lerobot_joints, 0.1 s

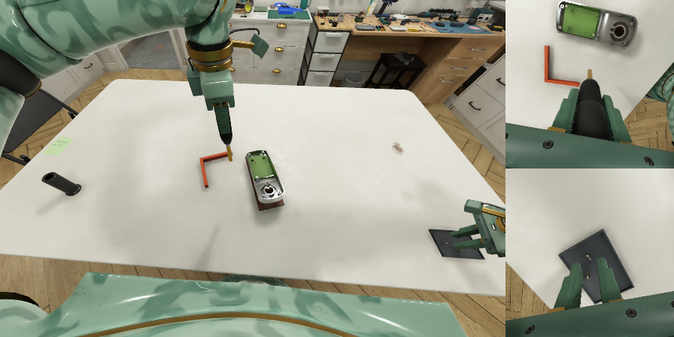R joints 14 103 -49 102 110 -52 124, 303 -570 804, 0 0 -100, 96 -29 0, 21. L joints 108 28 -81 105 144 -125 49, 450 91 1061, 1 0 -100, -96 -29 -1, 30. Torso joints 287. Base. Camera 158 5 1311, 57 4 -82, 7 -100 0
{"right_j1.pos": 14.3, "right_j2.pos": 102.8, "right_j3.pos": -48.8, "right_j4.pos": 101.9, "right_j5.pos": 110.0, "right_j6.pos": -52.2, "right_j7.pos": 123.5, "right_grip.pos": 19, "left_j1.pos": 108.1, "left_j2.pos": 27.7, "left_j3.pos": -81.4, "left_j4.pos": 104.8, "left_j5.pos": 144.1, "left_j6.pos": -124.8, "left_j7.pos": 49.2, "left_grip.pos": 28, "t1.pos": 287.2, "forward.pos": 0.0, "left.pos": 0.0, "turn_left.pos": 0.0}

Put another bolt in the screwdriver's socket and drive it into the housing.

{"right_j1.pos": 14.3, "right_j2.pos": 102.7, "right_j3.pos": -48.9, "right_j4.pos": 101.7, "right_j5.pos": 110.0, "right_j6.pos": -52.1, "right_j7.pos": 123.1, "right_grip.pos": 17, "left_j1.pos": 108.2, "left_j2.pos": 27.7, "left_j3.pos": -81.4, "left_j4.pos": 104.8, "left_j5.pos": 144.2, "left_j6.pos": -124.8, "left_j7.pos": 49.2, "left_grip.pos": 13, "t1.pos": 287.3, "forward.pos": 0.0, "left.pos": -0.1, "turn_left.pos": 0.0}
